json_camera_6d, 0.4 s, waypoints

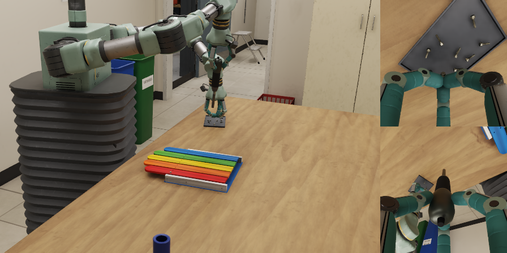R 100 -232 1641, -6 83 55, -100 -3 -6, 28, tips 0 -25 144, 18 10 143, -18 11 143. L 122 -45 1977, 6 92 38, 36 -38 86, 0, tips 0 7 133, 7 -4 133, -6 -4 133. Base. Camera 1421, 2 -94 -34
{"right": {"position": [0.100, -0.232, 1.641], "rotation": [0.033, 0.552, -0.834, -0.998, -0.028, -0.058], "gripper": 0.028, "thumb": [0.000, -0.025, 0.144], "index": [0.018, 0.010, 0.143], "middle": [-0.018, 0.011, 0.143]}, "left": {"position": [0.122, -0.045, 1.977], "rotation": [-0.933, -0.086, 0.350, 0.355, -0.378, 0.855], "gripper": 0.000, "thumb": [0.000, 0.007, 0.133], "index": [0.007, -0.004, 0.133], "middle": [-0.006, -0.004, 0.133]}, "base": [0.000, 0.000, 0.000]}

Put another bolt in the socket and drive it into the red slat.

{"right": {"position": [0.100, -0.232, 1.641], "rotation": [0.033, 0.552, -0.833, -0.998, -0.029, -0.059], "gripper": 0.013, "thumb": [-0.001, -0.010, 0.137], "index": [0.004, 0.003, 0.135], "middle": [0.000, -0.002, 0.132]}, "left": {"position": [0.120, -0.056, 1.960], "rotation": [-0.596, -0.208, 0.776, 0.799, -0.255, 0.545], "gripper": 0.000, "thumb": [0.000, 0.003, 0.130], "index": [0.002, -0.001, 0.129], "middle": [-0.001, 0.000, 0.130]}, "base": [0.000, 0.000, 0.000]}
